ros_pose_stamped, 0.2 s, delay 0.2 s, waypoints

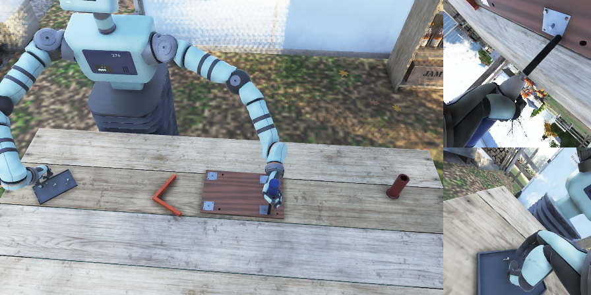R 500 -220 781, 0 0 -100, -99 15 0, 5, tips 15 27 90, 15 52 92, 5 36 62. L 616 674 906, 81 58 -9, -57 82 11, 0, tips 31 -55 85, 16 -30 60, 5 -28 60. Base. Camera 1201 517 1905, -63 -5 -77, -7 100 0
right_pose: {position: {x: 0.5001, y: -0.2203, z: 0.7805}, orientation: {x: -0.652, y: 0.758, z: 0.001, w: 0.002}}
right_gripper: {position: 0.0046}
right_thumb: {thumb_x: 0.0148, thumb_y: 0.0270, thumb_z: 0.0904}
right_index: {index_x: 0.0148, index_y: 0.0520, index_z: 0.0916}
right_middle: {middle_x: 0.0054, middle_y: 0.0365, middle_z: 0.0622}
left_pose: {position: {x: 0.6156, y: 0.6738, z: 0.9059}, orientation: {x: -0.184, y: 0.713, z: 0.242, w: 0.631}}
left_gripper: {position: 0.0000}
left_thumb: {thumb_x: 0.0306, thumb_y: -0.0549, thumb_z: 0.0855}
left_index: {index_x: 0.0164, index_y: -0.0295, index_z: 0.0600}
left_middle: {middle_x: 0.0047, middle_y: -0.0283, middle_z: 0.0597}
base: {forward: 0.0000, left: 0.0000, turn_left: 0.000}

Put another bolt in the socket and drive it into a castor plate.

right_pose: {position: {x: 0.5009, y: -0.2195, z: 0.7802}, orientation: {x: -0.653, y: 0.758, z: 0.005, w: 0.003}}
right_gripper: {position: 0.0040}
right_thumb: {thumb_x: 0.0148, thumb_y: 0.0275, thumb_z: 0.0904}
right_index: {index_x: 0.0149, index_y: 0.0520, index_z: 0.0918}
right_middle: {middle_x: 0.0052, middle_y: 0.0357, middle_z: 0.0610}
left_pose: {position: {x: 0.6156, y: 0.6738, z: 0.9019}, orientation: {x: -0.179, y: 0.710, z: 0.242, w: 0.637}}
left_thumb: {thumb_x: 0.0285, thumb_y: -0.0619, thumb_z: 0.0806}
left_index: {index_x: 0.0181, index_y: -0.0366, index_z: 0.0430}
left_middle: {middle_x: 0.0050, middle_y: -0.0373, middle_z: 0.0476}
base: {forward: 0.0000, left: -0.0006, turn_left: 0.000}
